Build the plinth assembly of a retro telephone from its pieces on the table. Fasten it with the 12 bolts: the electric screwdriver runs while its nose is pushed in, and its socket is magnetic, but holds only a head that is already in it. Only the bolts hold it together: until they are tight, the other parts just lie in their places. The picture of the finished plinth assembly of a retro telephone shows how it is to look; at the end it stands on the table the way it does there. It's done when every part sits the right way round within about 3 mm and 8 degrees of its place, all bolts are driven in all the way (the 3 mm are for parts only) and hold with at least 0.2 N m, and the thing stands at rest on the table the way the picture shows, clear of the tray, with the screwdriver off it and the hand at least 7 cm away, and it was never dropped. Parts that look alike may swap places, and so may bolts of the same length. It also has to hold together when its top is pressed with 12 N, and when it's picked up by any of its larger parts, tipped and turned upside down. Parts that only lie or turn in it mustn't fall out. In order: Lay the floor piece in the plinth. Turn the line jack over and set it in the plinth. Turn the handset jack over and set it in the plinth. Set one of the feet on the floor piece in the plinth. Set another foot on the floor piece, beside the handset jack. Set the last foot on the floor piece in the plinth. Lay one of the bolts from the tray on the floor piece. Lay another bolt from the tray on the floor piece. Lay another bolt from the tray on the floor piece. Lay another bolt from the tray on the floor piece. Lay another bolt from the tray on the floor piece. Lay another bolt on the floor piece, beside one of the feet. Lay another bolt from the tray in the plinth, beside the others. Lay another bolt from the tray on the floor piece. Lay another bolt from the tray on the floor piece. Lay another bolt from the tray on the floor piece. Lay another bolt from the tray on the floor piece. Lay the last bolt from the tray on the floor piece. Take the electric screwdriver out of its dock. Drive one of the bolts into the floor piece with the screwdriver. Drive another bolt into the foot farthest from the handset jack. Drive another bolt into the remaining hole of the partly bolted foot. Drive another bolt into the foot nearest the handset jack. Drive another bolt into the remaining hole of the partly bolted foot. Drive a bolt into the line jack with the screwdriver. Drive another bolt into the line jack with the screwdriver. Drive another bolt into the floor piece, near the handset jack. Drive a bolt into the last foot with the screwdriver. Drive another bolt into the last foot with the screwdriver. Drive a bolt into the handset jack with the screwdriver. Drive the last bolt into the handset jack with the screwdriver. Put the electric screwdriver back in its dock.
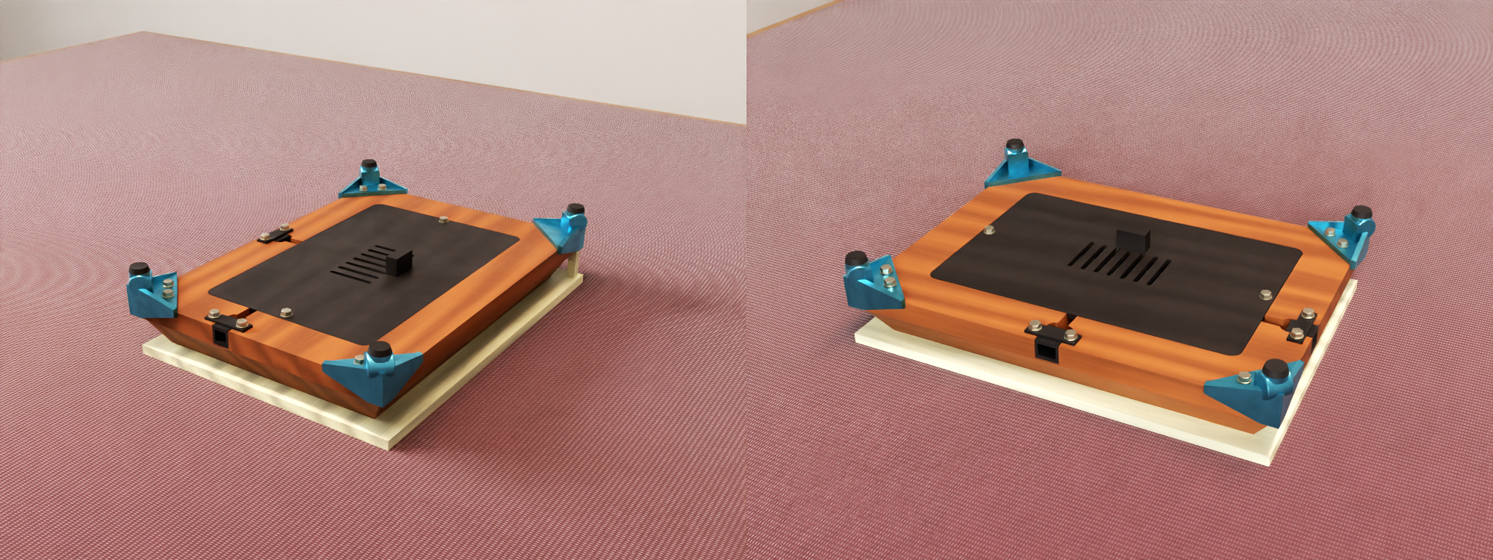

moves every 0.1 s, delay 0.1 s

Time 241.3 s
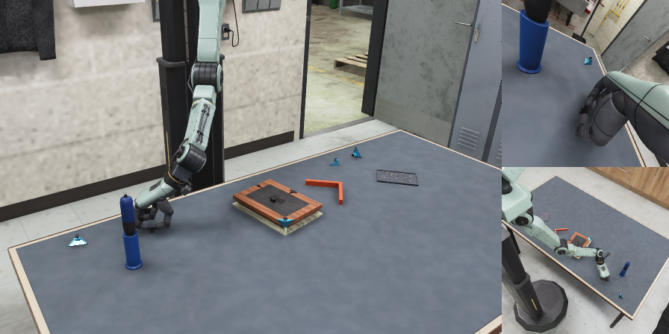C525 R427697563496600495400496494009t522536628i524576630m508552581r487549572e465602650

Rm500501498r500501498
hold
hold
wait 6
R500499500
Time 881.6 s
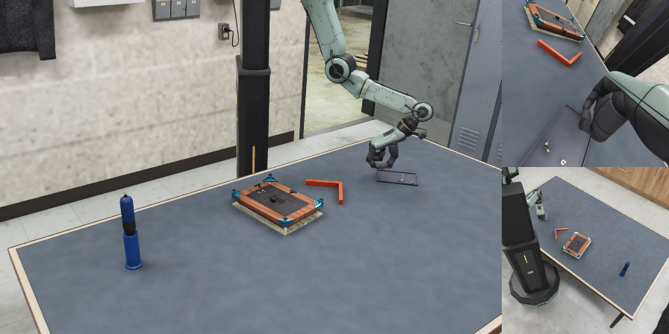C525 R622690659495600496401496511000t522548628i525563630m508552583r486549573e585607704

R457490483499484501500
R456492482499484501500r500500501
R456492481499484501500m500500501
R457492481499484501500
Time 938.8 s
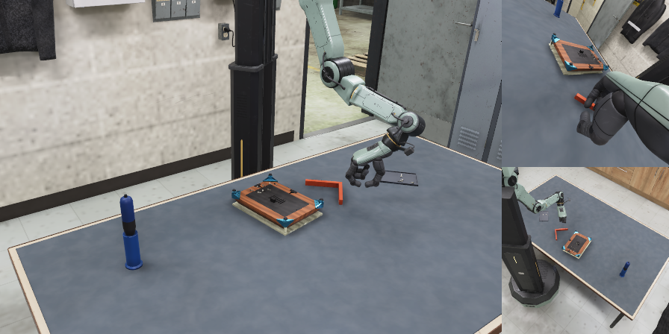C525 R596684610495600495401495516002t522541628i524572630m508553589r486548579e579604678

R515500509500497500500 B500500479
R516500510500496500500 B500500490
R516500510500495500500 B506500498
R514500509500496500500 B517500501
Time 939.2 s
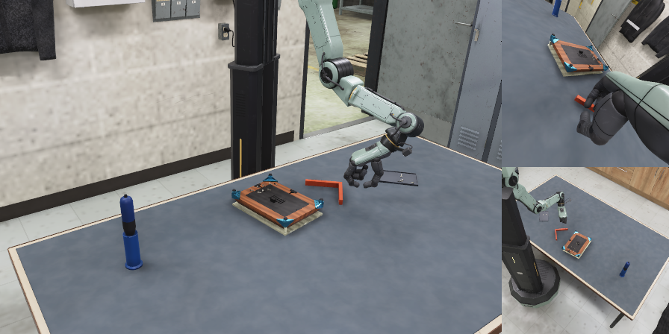C525 R597684610495600495401496516002t522541628i524572630m508553589r486548579e578604677

R511500506 B528500500
R508502501501499501500 B530500500
R505502499 B522500500
hold
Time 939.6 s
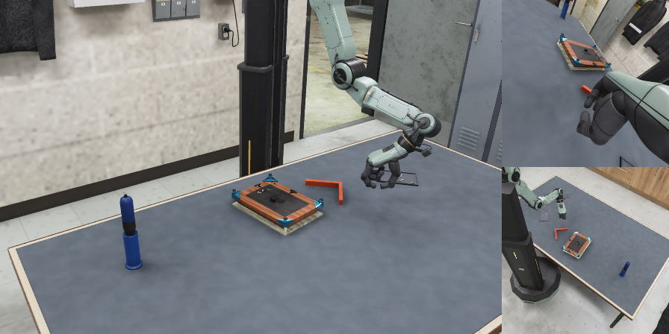C525 R611684607494600495401495513002t522541628i524572630m508553589r486548579e589604675

hold
hold
hold
hold
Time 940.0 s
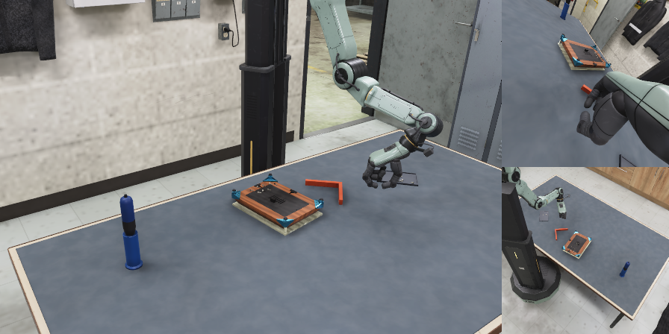C525 R610683608495600495401495513002t522541628i524572630m508553589r486548579e591604673

R502502498500500500500
R500500500
hold
hold
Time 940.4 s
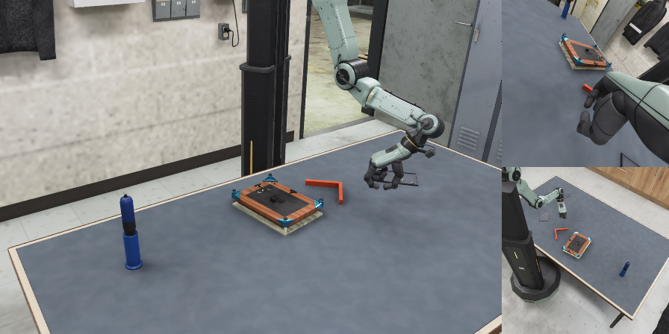C525 R612684607495600495401495513002t522541628i524572630m508553589r486548579e591604674

R500500500
hold
hold
R500500500
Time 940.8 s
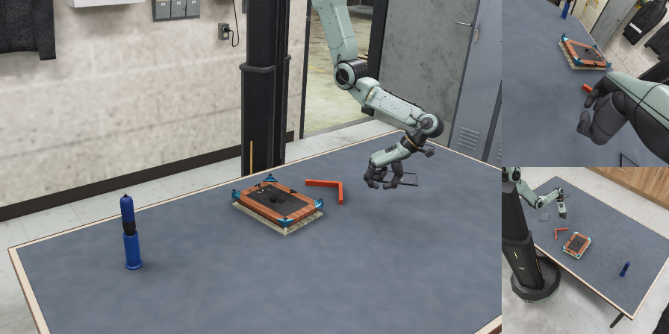C525 R612684607495600495401495513002t522541628i524572630m508553589r486548579e591604674

R500499501
R501496502500496500500
R503492503500491500500
R505492505500487500500
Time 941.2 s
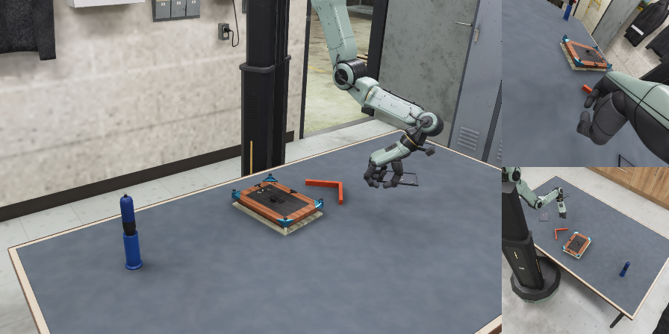C525 R612682608495600495400495509002t522541628i524572630m508553589r486548579e590604675

R506493506500484500500
R507495506500482500500
R507497505500481500500
R508498504499481500500
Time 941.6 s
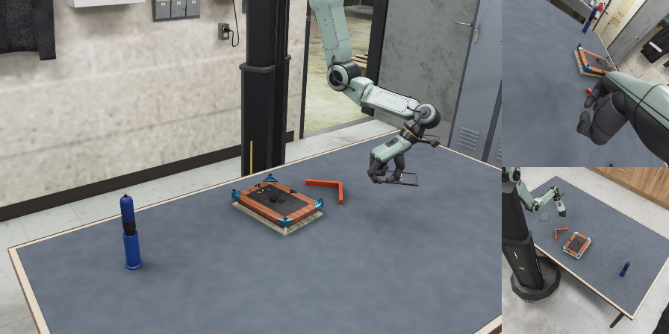C525 R615679610496600494401495483002t522541628i524572630m508553589r486548579e586608682

R509498504499482500500
R509498504500482500500
R509499504500482500500
R510499504500482499500
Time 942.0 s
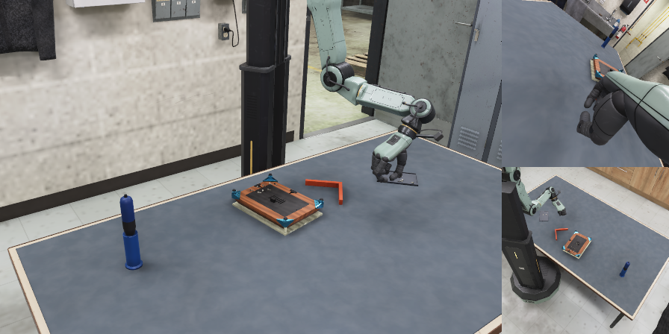C525 R619679612498600493410495457002t522541628i524572630m508553589r486548579e582610689

R510499504500482499500
R511498503499481500500
R511498502499482500500
R511499502500482499500
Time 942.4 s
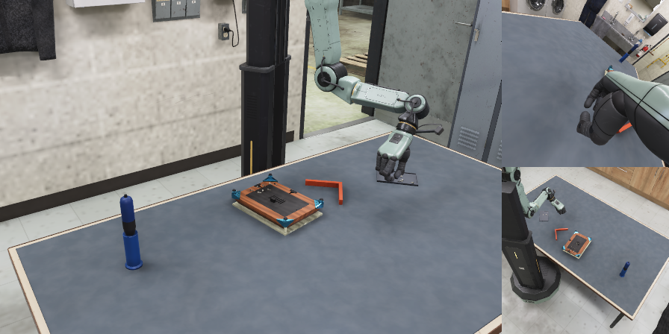C525 R624678613500600492426495433002t522541628i524572630m508553589r486548579e577612694

R512500502500482499500
R511500503500482500500
R511499503500481500500
R511500503500481499500
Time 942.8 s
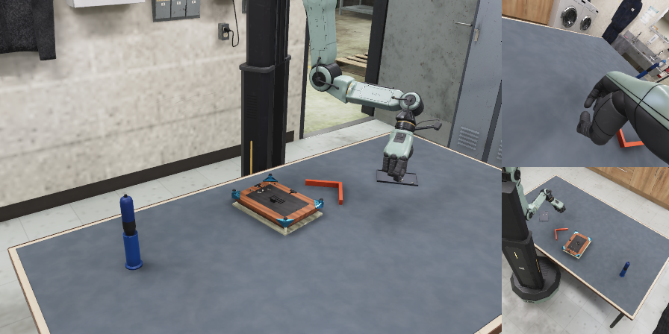C525 R630678614501600493447495415002t522541628i524572630m508553589r486548579e572613698

R511500502500482499500
R511500502500482499500
R510501503499482499500
R510501503499482499500
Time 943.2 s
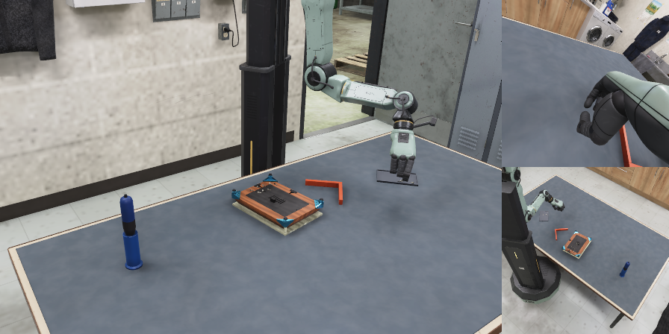C525 R635678616504600494474495404002t522541628i524572630m508553589r486548579e568613702

R510500503500482500500
R510500503500482500500
R509501503500482499500
R508501504500482499500
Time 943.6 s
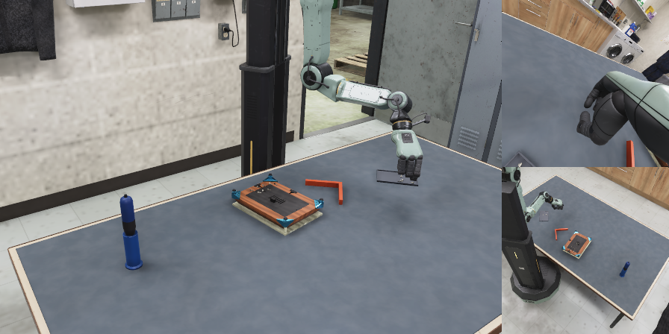C525 R639678617505600495501495400002t522541628i524572630m508553589r486548579e565614704

R508501505500482499500
R508501505500482499500
R507500505500482500500
R506501506500482500500
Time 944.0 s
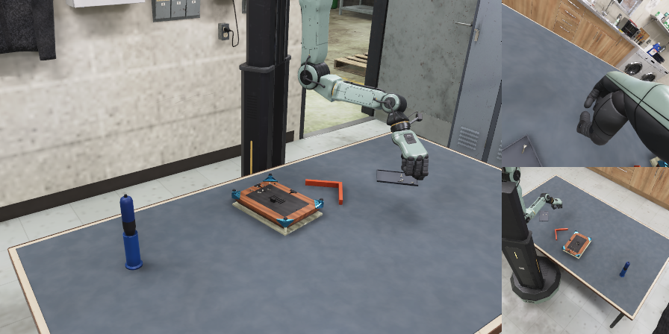C525 R643679620506600497529495404002t522541628i524572630m508553589r486548579e562614706

R506502506500482499500
R506501507500481499500
R505501507500481500500
R504501507500482500500
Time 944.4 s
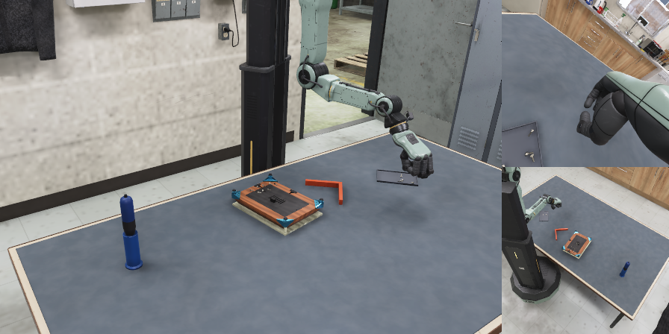C525 R646679623507600498555495417002t522541628i524572630m508553589r486548579e561614707

R503501508501482499500
R502501509501482499500
R502501509500482500500
R502501510500481500500
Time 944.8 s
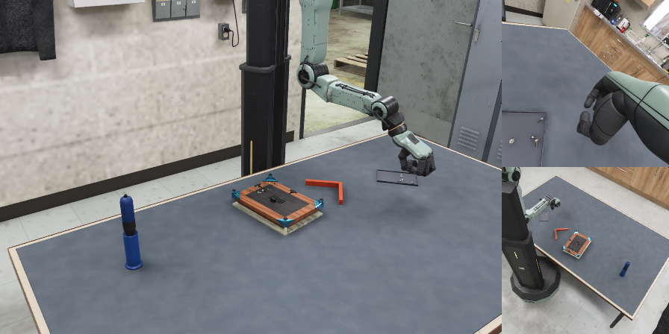C525 R647680627508600501576495435002t522541628i524572630m508553589r486548579e561614707

R501502510501481500500
R501502510501482500500
R500502511500482500500
R500502511500482500500
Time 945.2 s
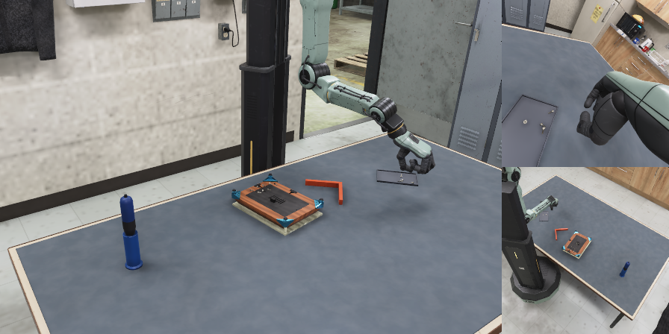C525 R647680632507600503591495459002t522541628i524572630m508553589r486548579e563614706

R500502511501482500500
R500502511501481500500
R500502511501481500500
R500502511500482500500
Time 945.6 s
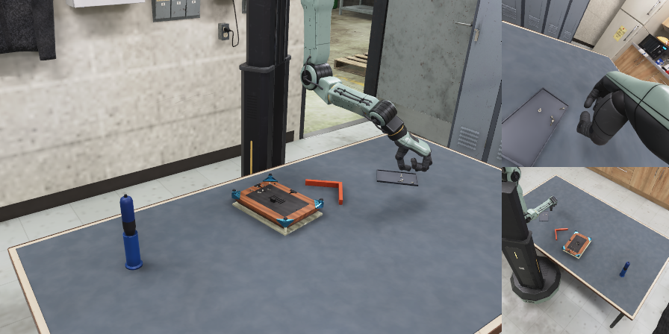C525 R647681637506600504599495486002t522541628i524572630m508553589r486548579e564614703

R500503511500482500500
R499502511501482500500
R499502511501482500500
R499502511500482501500
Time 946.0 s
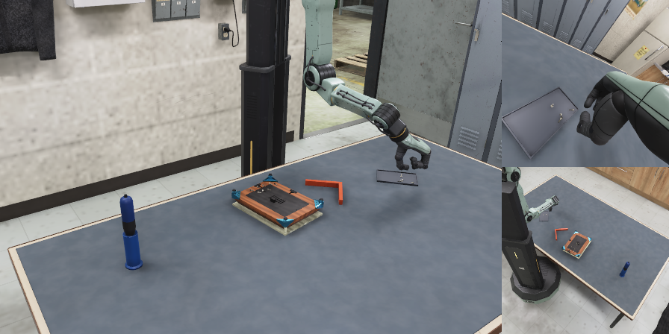C525 R646682642505600506599494514002t522541628i524572630m508553589r486548579e567613699

R499503512501482501500
R500502511501482500500
R500503511501481500500
R501504511500481500500
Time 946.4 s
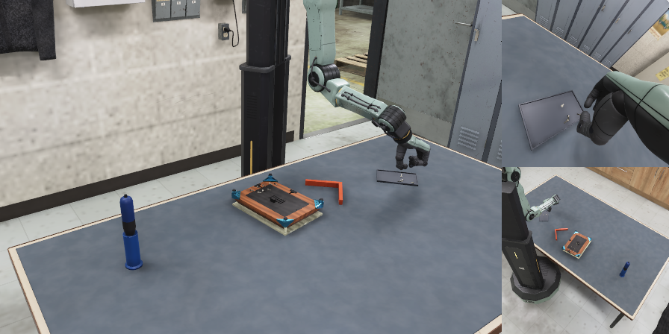C525 R646683647503600507591495541002t522541628i524572630m508553589r486548579e570613695

R502504511500482500500
R502504511501482501500
R502504509501482501500
R502505509500482500500
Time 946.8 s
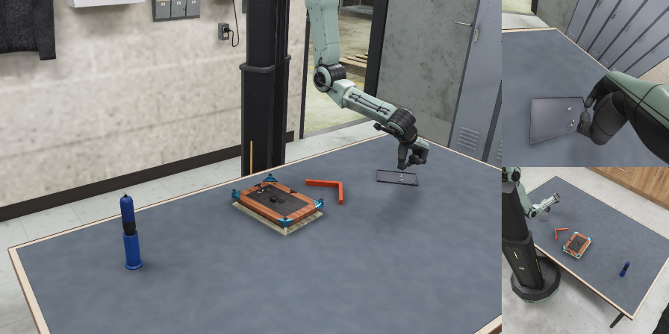C525 R646685652500600507576495565002t522541628i524572630m508553589r486548579e575611690

R503505508500482500500
R504506508500482500500
R504507508501483500500
R503509506501486500500
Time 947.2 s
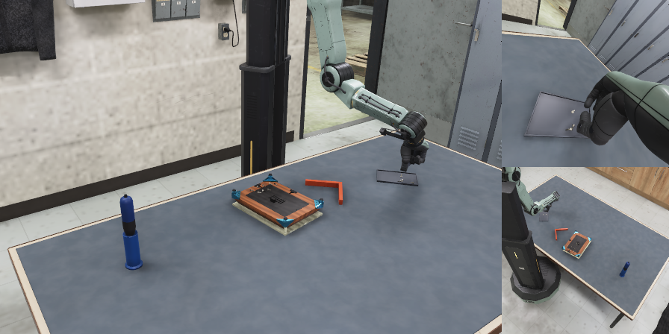C525 R647688655499600507555495583002t522541628i524572630m508553589r486548579e581610685

R502509504500490500500
R501506503500495500500
hold
R500500500
